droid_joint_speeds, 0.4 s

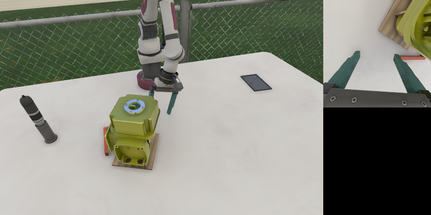R joints -7 27 129 -50 31 -149, 330 -32 72, 11 -29 -95, 8 -95 30, 80. Camera 866 -125 561, -74 15 -65, 22 97 -4

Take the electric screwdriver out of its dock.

[0.18, -0.40, 0.10, 0.31, 0.22, 0.10, 0.23]
